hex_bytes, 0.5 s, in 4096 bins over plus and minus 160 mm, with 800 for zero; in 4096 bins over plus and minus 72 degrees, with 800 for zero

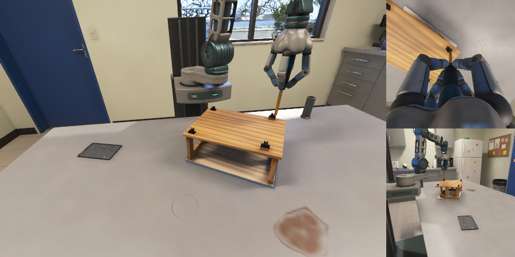R 294 175 580, 0 100 0, 81 0 -59, 19, tips 0 -19 155, 19 0 155, 0 19 155, -19 0 155. Base. Camera 448, -2 51 86, 100 4 0

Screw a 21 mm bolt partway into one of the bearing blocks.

8167F27FE800800800FA2800800800800800800800800800800800800800800800
